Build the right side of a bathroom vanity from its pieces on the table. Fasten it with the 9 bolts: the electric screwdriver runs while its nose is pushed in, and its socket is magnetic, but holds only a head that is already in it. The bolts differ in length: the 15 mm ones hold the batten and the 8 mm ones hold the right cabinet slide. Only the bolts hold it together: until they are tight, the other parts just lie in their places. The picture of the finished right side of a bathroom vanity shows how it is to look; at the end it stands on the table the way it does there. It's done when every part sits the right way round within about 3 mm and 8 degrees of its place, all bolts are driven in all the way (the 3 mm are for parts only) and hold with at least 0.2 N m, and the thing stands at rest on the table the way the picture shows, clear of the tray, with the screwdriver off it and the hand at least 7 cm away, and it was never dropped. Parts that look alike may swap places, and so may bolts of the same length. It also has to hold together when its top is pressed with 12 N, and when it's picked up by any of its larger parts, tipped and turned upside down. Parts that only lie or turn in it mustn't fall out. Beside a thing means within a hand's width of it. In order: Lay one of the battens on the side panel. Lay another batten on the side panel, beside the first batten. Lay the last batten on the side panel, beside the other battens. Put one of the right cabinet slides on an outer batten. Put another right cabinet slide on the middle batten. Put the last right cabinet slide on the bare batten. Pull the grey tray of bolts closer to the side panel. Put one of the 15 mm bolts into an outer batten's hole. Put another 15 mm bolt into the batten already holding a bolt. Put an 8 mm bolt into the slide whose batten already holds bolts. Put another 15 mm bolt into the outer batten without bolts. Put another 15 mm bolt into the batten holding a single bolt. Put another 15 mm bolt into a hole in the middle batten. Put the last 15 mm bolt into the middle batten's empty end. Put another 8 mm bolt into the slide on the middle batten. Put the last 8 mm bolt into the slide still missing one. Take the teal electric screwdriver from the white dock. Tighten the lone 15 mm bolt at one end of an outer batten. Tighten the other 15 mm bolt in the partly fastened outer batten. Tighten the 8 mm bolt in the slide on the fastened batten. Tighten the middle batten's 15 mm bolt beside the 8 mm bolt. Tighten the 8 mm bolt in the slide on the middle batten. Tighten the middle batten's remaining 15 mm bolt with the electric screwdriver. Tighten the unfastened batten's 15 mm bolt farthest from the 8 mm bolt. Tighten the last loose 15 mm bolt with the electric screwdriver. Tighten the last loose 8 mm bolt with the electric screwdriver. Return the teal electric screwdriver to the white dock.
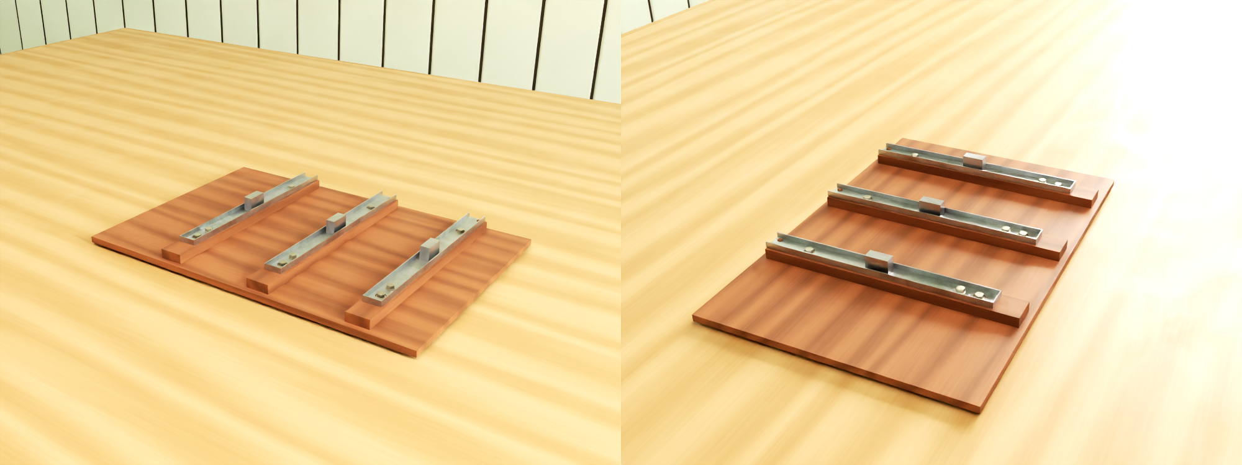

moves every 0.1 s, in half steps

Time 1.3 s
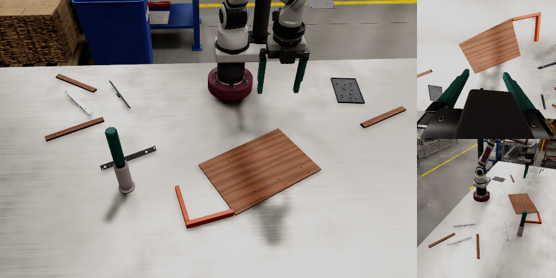C546 R547638427500600500400500498080

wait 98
R500498500
R503486499
R507470499500498500500
R527462493500486500500
R553466484500470500464
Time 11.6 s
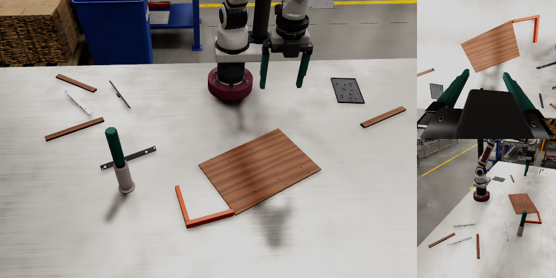C546 R550633426500600499400500494080

R578486478500460500500
R593510478500454500500
R597530484500452500500
R595540492499454497500
R595540503499454497500
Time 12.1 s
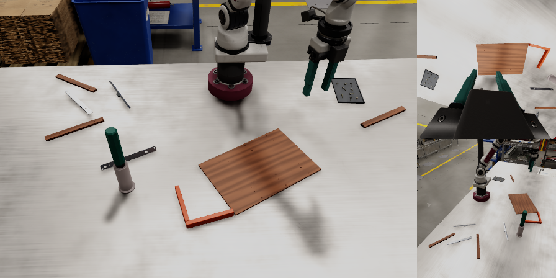C546 R572635422499600500410499457044

R596538510499454497500
R596540516501456498500
R596544521501456498500
R594546524499458497500
R591546527499458497500
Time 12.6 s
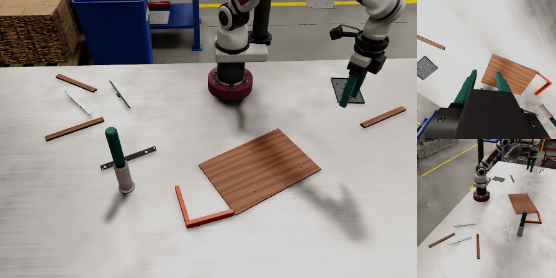C546 R596646427499600500433499426044

R586548532499458497500
R584550537501458498500
R582550541501458498500
R581550540501460498500
R579550544499460497500
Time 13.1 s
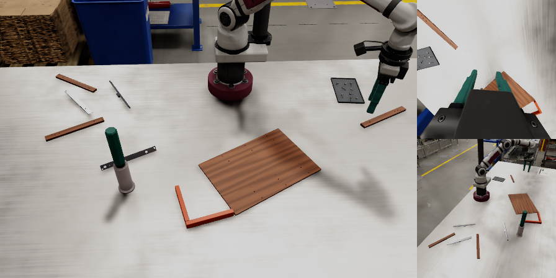C546 R615657435499600500461500408044

R577550548499460497500
R575550553501460498500
R573548557501460498500
R569546561501462498500
R567546567501462498500
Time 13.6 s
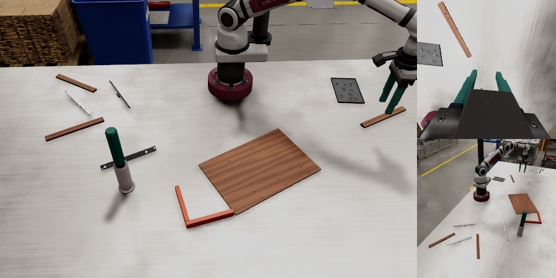C546 R636671450499600500498500400044

R565548571502462496500
R560550571502462496500
R555552573501462498500
R551552573499464497500
R543556570501468498500
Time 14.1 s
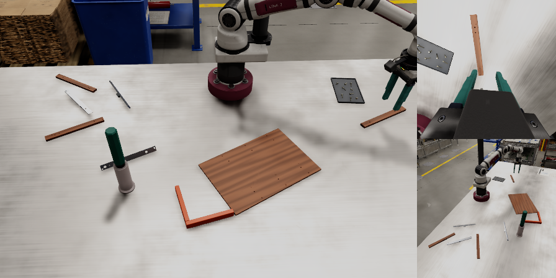C546 R650683468499600500531500405044

R536558562501472498500
R524554544501480498500
R514546524501490498500
R505528509
hold
